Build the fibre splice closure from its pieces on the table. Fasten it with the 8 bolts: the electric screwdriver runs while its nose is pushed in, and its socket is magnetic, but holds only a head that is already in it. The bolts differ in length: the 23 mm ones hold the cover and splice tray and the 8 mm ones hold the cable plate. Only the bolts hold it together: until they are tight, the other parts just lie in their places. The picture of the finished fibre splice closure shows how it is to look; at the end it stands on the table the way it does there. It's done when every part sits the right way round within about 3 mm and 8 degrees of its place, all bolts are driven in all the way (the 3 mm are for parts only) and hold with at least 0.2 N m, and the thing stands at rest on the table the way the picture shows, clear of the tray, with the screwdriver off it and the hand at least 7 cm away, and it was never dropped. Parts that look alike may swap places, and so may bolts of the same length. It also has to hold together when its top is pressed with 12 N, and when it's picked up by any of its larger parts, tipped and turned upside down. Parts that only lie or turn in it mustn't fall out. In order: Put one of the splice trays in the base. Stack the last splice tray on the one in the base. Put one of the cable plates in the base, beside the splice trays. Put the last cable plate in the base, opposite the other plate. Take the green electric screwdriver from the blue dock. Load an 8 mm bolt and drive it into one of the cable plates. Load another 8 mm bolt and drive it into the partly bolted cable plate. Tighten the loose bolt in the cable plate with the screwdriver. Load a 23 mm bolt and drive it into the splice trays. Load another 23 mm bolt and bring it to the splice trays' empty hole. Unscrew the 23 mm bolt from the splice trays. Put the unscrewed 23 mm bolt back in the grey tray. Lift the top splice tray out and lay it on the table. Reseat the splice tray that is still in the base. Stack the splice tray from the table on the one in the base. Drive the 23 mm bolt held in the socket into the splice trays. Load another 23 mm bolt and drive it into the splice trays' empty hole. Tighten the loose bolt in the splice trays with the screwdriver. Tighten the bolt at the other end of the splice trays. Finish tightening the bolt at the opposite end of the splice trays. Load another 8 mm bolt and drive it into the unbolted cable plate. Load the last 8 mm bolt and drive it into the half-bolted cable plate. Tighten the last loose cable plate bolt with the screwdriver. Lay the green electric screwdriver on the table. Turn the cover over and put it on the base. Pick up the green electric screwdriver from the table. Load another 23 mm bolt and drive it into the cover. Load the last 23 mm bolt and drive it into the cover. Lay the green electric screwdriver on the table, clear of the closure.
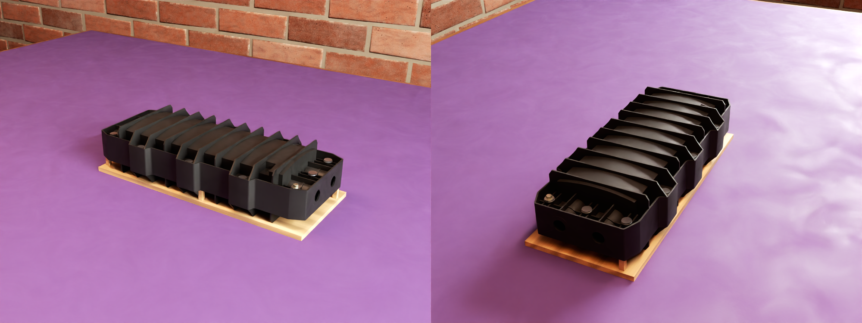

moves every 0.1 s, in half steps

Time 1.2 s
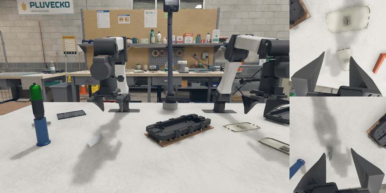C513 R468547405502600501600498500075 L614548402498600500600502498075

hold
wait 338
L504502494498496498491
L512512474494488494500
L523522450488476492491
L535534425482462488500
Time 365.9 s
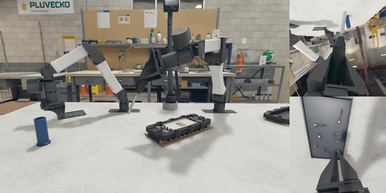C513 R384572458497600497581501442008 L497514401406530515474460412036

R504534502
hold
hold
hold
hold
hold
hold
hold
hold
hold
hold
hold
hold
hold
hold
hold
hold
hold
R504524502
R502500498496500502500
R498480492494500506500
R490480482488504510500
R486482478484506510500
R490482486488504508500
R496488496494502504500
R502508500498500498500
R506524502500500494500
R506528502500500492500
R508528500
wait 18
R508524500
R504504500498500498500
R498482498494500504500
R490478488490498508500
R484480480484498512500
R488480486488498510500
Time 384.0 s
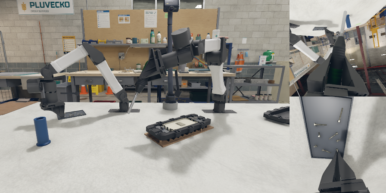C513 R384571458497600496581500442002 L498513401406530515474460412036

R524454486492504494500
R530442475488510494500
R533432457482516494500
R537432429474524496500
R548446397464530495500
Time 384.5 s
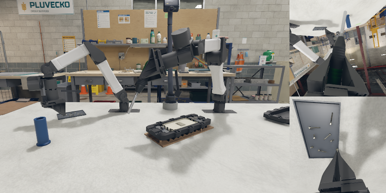C513 R388567454500600491578494438002 L498513401406530515474460412036

R566464377460534491500
R584476368458538483500
R600486368460540477500
R608486372461540471500
R608480378463540467500
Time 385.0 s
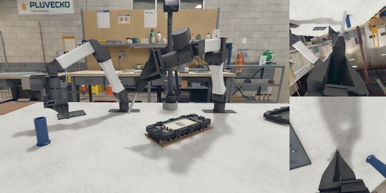C513 R404565434509596473564474428002 L498513401406530515474460412036

R610476382465538465500
R612472388467538461500
R620470392469536457500
R626464396471536453500
R628458400473534452500
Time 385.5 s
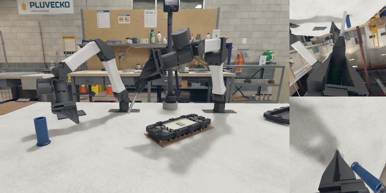C513 R426564417525588459543452423002 L498513401406529515474460412036

R626450400475534450500
R622448398475534448500
R618454396477532444500
R616466396483532438500
R614470398487530432500
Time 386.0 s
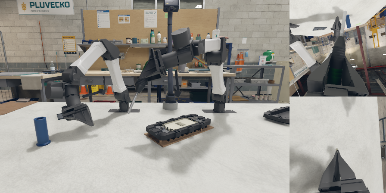C513 R448560402542574447514437424002 L498513401406529515474460412036

R616466404491526428500
R619464418495520424500
R627466436503514420500
R627462456507506424500
R620448476509500434500
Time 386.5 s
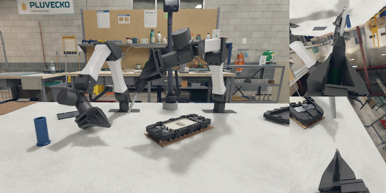C513 R471555391563553443484437424002 L498513401406529515474460412036

R602442490507496446500
R580448501505494462500
R558460511504496476500
R536474517506500490500
R520482516506502498500
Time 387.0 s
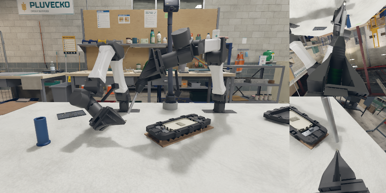C513 R483551392573544448475446419002 L498513401406529515474460412036

R512486512
hold
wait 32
R506490504502500500500
R506478498500500500500
R506468496
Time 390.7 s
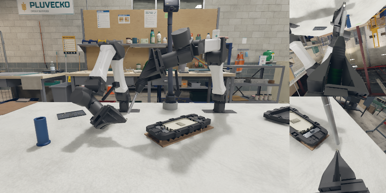C513 R484550392573544448475446419002 L498513401406529515474460412036

R506462496
R506458496498500500500
R506454494
R504454492496500500500
R504458492496500500500
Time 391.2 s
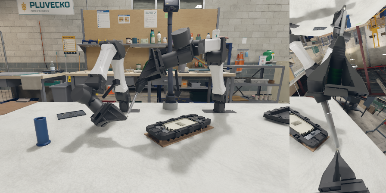C513 R484547392573544448475446419002 L498513401406529515474460412036

R504462492496500500500
hold
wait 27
R502476494
R500486494500502498500
R500492494502504498500
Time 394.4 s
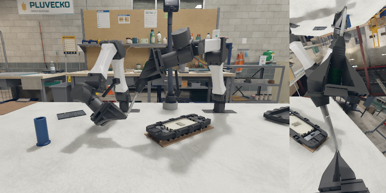C513 R484546392573544448475446420002 L498513401406529515474460412036

R500494494504504498500
hold
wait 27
L494398510474508526500
R502496498496498502500 L496412500476504522500
R502496498492496506500 L496426492478500516500
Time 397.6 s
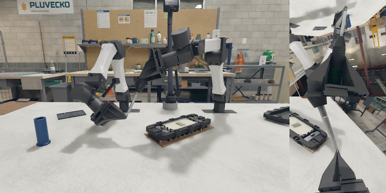C513 R484546392573544448474448419002 L498513401406529515474460412036

R502496498494498504500 L494426494480502518500
R502496498496500502500 L494422500480506520500
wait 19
L492422502
hold
hold
hold
hold
hold
hold
hold
R502492498496498500500
R506488500496496496500
R508484502496494494500
R510480504494494492500
R512474506494492490500 L492430500482506518500
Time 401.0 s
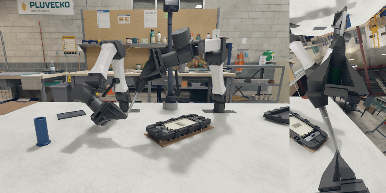C513 R485545392574543448474447419002 L498513401406530515474460412036

R512468506492490488500 L492438498484504516500
R516462508490488486500 L494452494486502512500
R518454512488486484500 L494466492488500510500
R522440516484482480500 L496484488490498504500
R528426523480478474500 L498502482494496500500
R531412529479474468500 L500520478496494496500
R537400535475468464500 L500536476498492492500
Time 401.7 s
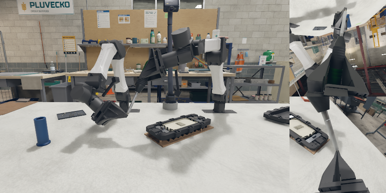C513 R486544393576541450475447419002 L498514401406530515474460412036

R537398535475468462500 L500542476500492492500
R537398535
R530418525479476470500 L498522478496494496500
R520448512484486482500 L496494482492496502500
R514466506488490490500 L494474486488498508500
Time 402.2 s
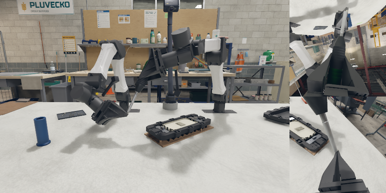C513 R486543393577539450474447419002 L498514401406530516473461412036

R508478502492494494500 L492460488486500510500
R508480504492494496500 L492456488484500512500
R510480504 L492456488
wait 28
R508480504494494496500 L494456488484500512500
R502494496496498502500 L494442494484502516500
R496506490500504508500 L494428500482506518500
R492510488500506510500 L494424502
R492512488502506510500
hold
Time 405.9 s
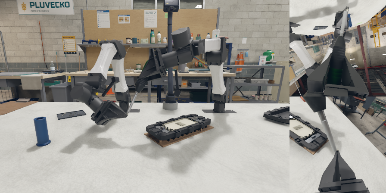C513 R485544392575541448473447419002 L498513402406529516473460412036

R496506492500504508500
R496504492 L494424500480506520500
hold
hold
hold
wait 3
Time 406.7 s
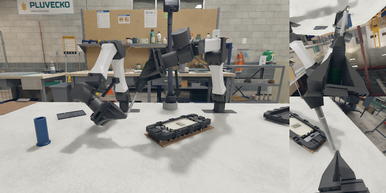C513 R484545391574543448473447419002 L498513402406529516473461412036

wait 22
R498500498
R498502506500502504500
R498502512
R498502516500502506500
R498502520
hold
R498498518
R498498516500502506500
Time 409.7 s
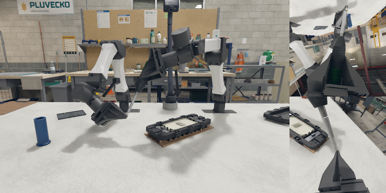C513 R484545393573543447474447420002 L498513402406529516473461412036

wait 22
R498500512
hold
hold
hold
hold
hold
hold
hold
R496500506502504502500 L494426496480504518500
R496500494504506502500 L494428486478498516500
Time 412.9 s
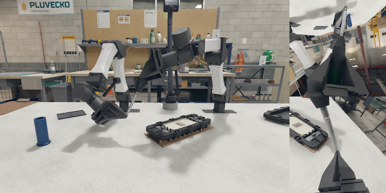C513 R484545393573544447474447420002 L498513402406529516473460412036

R496498490504506500500
R498494492504506498500 L494424492480502518500
R498492494504504496500 L494422498480504518500
R498492496
R498492496
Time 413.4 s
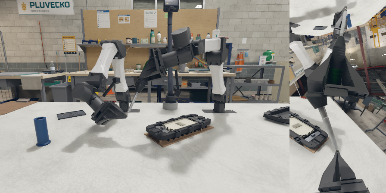C513 R484545393572544447472449419002 L498513401406530516473460412036

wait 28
L494424498
R496498494502504500500 L494426492480502518500
R494500492506508500500 L494426488478498516500
R496498494504504500500 L492426492480502518500
R500494498500502500500 L492424498480504518500
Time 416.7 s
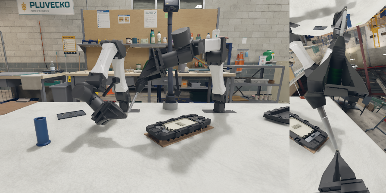C513 R484545392572544447471450418002 L498513401406530515473460412036

R500492500498500500500 L492424502482506520500
hold
hold
hold
hold
hold
hold
hold
hold
hold
hold
hold
hold
hold
hold
hold
hold
hold
hold
hold
hold
hold
hold
hold
hold
hold
hold
L492424500
R500492498500502498500 L492426494480502518500
R500492496504502496500 L492428490478498516500
R500492496502502496500 L492426494480502518500
R500492498500500498500 L492424500480504520500
R500492498498500500500 L492424502482506520500
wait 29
R502488500498498498500
R506484504496496494500
R508480506496494492500
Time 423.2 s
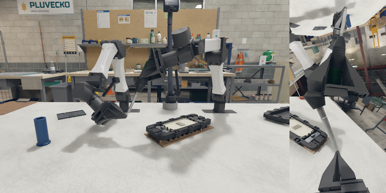C513 R484545392573544447471451418002 L498513401406530515474460412036

R510476506494494490500
R510472508494492490500 L492432500482506518500
R512466508492490488500 L492444498484504514500
R514458510490488486500 L492458494486502512500
R518450512486486484500 L492474492490500508500
R524434518482480478500 L494494486492498502500
R530420525479476472500 L496514482496496498500
R533406531475470466500 L498532480498492494500
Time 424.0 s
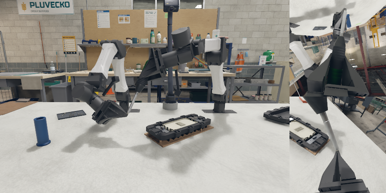C513 R485544393575541449471451418002 L498513401406530515473460412036

R537394535473466461500 L500548476500492490500
R537392537471466461500 L500552476502490488500
R537396535 L500550478
R528422523479478472500 L498528480498494494500
R516454508484488484500 L496498484492496502500
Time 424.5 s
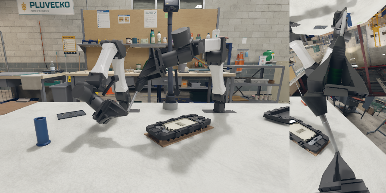C513 R486542394577539450471451418001 L498513402406530516473460412036

R510472502490492492500 L496480486490498506500
R508484504494494496500 L494466486486498510500
R508486504494494496500 L494462486484498510500
L494462486484498510500
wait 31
R506492500496496500500 L494452490484500514500
R498504494498502504500 L492434498482504518500
R494508492500504508500 L492430500482506520500
R494512490500506510500 L492428500
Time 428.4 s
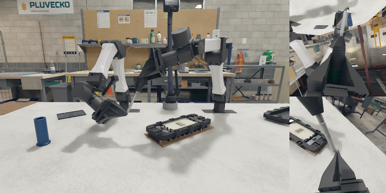C513 R485543393575540448470450419002 L498513402406529517472461412036

hold
R496508492500504508500
L492430500
R498504494
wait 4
R498502496
R496500498494502506500
R494498500490502508500
R492500504488502510500
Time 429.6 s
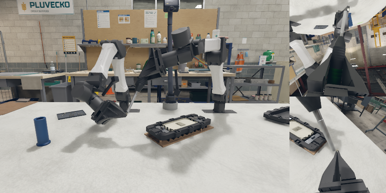C513 R484544392574542447470450419002 L498512402406529517472461412036

R490502506486500512500
R490506508
R490504508488502512500
R488504508
R490504510
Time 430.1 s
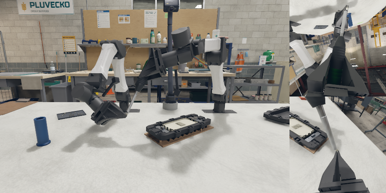C513 R483545393573542446471448420002 L498512402406529517472461412036

hold
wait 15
R496492500492502506500
R502492502498502504500
R506488502502502502500
R508486504504502502500
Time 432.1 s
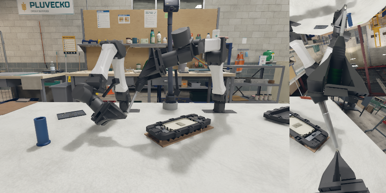C513 R484546394573543446471448420002 L498512402406529517472461412036

R508484504
R508482504
R508482506502502502500
R508484506
R506486506
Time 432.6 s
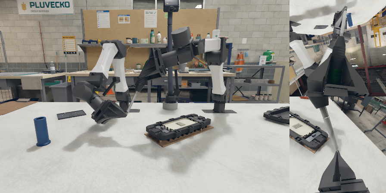C513 R484544394572543446472447420002 L498512402406529517472461412036

R506488504502502502500
hold
hold
hold
hold
R504492506
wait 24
R502496502502500504500
R498502498496500508500
R496502498494498508500
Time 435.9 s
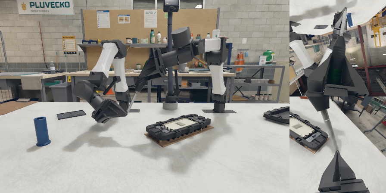C513 R484544394572543446472447420002 L498512402406529517472461412036

R498498500492498506500
R500494500492496504500
R502494500
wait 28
R500494500496498500500
R500494498500500498500
R500492498504502496500
R500492496
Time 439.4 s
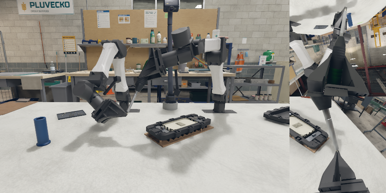C513 R484544394572543446473445421002 L498512402406529517472461412036

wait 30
R500492500500500496500 L492430500
R504488502498498496500 L492428500
R506486504496496494500 L492426502
R506484506
R508480506494494492500 L492434500482506518500
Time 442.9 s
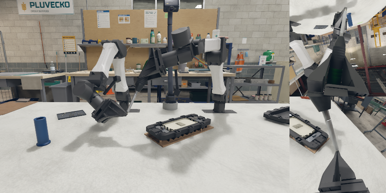C513 R484544394572543446473446421002 L498512402406529517472461412036

R510474508492492490500 L492446496484504516500
R514464510490488488500 L494460492486502512500
R518454512488486484500 L494476490488500508500
R524438518484480480500 L496494486492498504500
R530422525480476474500 L496514482496496498500
R535406533477470468500 L498534478498494492500
R539392539473464461500 L500552478502492488500
R541388541471464459500 L502560476502490486500
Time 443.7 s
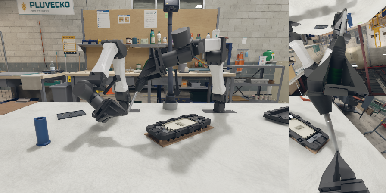C513 R485543395575541447473446420002 L498513402406529517472461412036

R539388541471464459500
R533408531475470468500 L500540480500492492500
R520442514482484484500 L496506488494496500500
R512464506488490492500 L494480494492500506500
R508478504490494496500 L494464496488502510500
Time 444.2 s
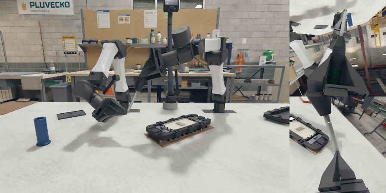C513 R485542395575540447472446420002 L498513402406529517472461412036

R508480504492494496500 L494460494488502512500
L494460494
R510478506 L494460494
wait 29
R510478506492492496514
R510478506492492496508
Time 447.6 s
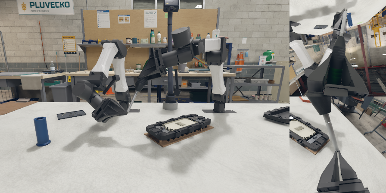C513 R485542395575540447472446420013 L498512402406529517472461412036

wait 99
R506484506494494496500 L494454496486502512500
R498494506498494496500 L494438500484504516500
R490500510502494496500 L494426502482506518500
R480502516 L494424504
R474500518504494496500
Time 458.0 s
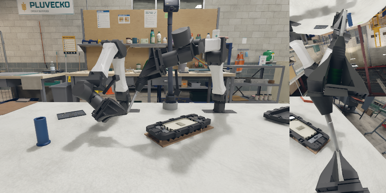C513 R484543396575540447473446420010 L498512402406529517472461412036

R464498515502496496500 L496430502484504516500
R464498511500498498500 L502446502492502508500
R468498505498500500500 L514480498508494492500
R480504504494498506503 L534508503524484476500
R498512504486494522503 L558526511541474459500
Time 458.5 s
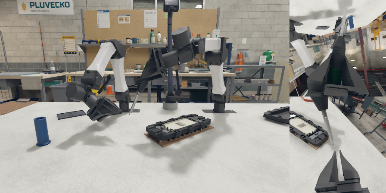C513 R478543397574541446472446421013 L500514403407533518471467410036

R514522508475488542497 L578536519549468449500
R526536512467480561500 L592528526551466445500
R538542521457470579497 L588512524545470453500
R547544531448460591500 L566492513531476467500
R547546537444454599500 L538478503516484484500
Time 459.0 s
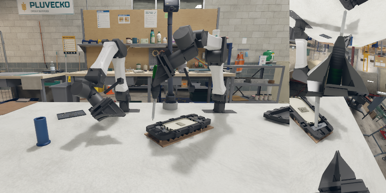C513 R483547399567551447499429429002 L513520408418555515481500402036

R539548541442450601500 L512474494504492498500
R529548541442448601500 L496474490498496506500
R519544538442448599500 L490474486494498508500
R509540534444448599500
R499532530444446599500
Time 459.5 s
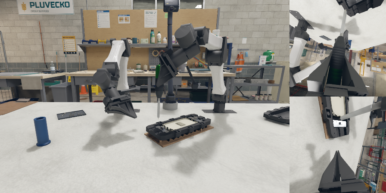C513 R493552406553566447555426462002 L515520408420558515485504401036

R491530534446446597500
R483532550456444595500
R479540570466442593500
R480546586476440592500
R484550602486436590500
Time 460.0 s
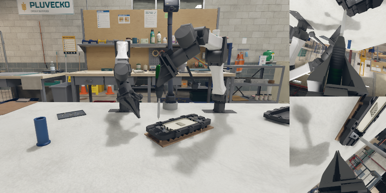C513 R497555414537573442591458505002 L515520408420558515485504401036

R486552616494430590500
R488542612496424588500
R492518586488420586500
R497498552481414582500
R506492520475410582500
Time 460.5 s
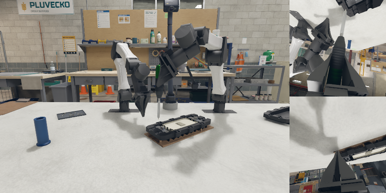C513 R502560431527583451587501550002 L515520408420558515485504401036

R518482486471408577500
R545468453463406573500
R565460431459406569500
R579458433457406567500
R589456440457406567500
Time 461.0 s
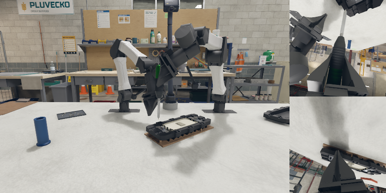C513 R511558428520585451541538583002 L515520408420558515485504401036

R601456448457406565500
R609456456457410563500
R617460464457414557500
R617468472461424549500
R606484482467438537500 L486470486
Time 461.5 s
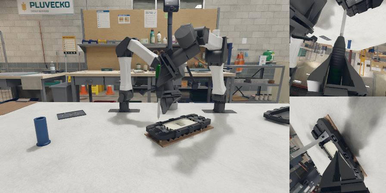C513 R529554424519582446479558579002 L515520408420558515485504401036

R584502490476456526500 L484462488490500514500
R550524499484472518500 L482440492482502520500
R522536502492486512500 L480428494478502524500
R506536502 L478432492476502526500
R498536502498500504500 L480442490476502526500
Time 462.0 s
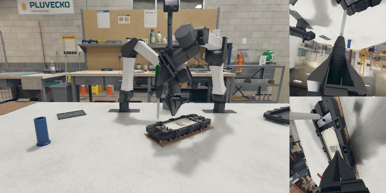C513 R539557425520580443459559569002 L514520408419557514484502401036

R494536504498500506500 L486452494
R496530502 L490452498
R498524502498500504500 L492446502480502522500
R498522502 L492436502480502522500
L490426500480502522500
